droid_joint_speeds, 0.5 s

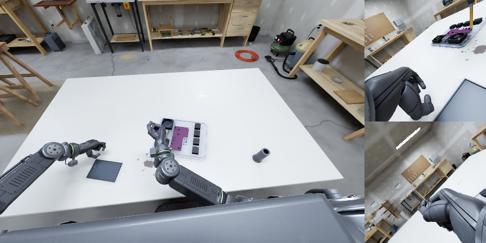R joints 3 6 -58 111 115 49 -28, 436 107 1010, 63 78 -5, 78 -63 0, 0, tips 29 55 86, 17 34 55, 4 31 58, -8 25 56, -18 24 54. L joints 1 62 -22 86 99 -42 -42, 431 379 815, -8 -19 -98, -86 51 -3, 7, tips 15 -25 90, 15 -54 92, 5 -37 62, -8 -34 55, -18 -33 50. Torso joints 793. Base. Head -6 54. Camera 125 -5 1454, 58 -6 -81, -10 -99 0

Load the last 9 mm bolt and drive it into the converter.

[-0.02, -0.04, -0.03, -0.01, -0.03, 0.05, -0.03, 1.00, 0.000, 0.000, 0.000, 0.000, 0.000, 0.000, 0.003, 0.000, 0.000, 0.000, 0.000, 0.000, 0.000, 0.000, 0.000, -0.05, -0.12, 0.10, -0.38, 0.20, -0.18, -0.44, 0.91, 0.000, 0.000, 0.000, 0.000, 0.000, 0.000, 0.000, 0.000, 0.000, 0.000, 0.000, 0.000, 0.000, 0.000, 0.000, 0.000, 0.000, 0.000, 0.000, 0.00, 0.00]
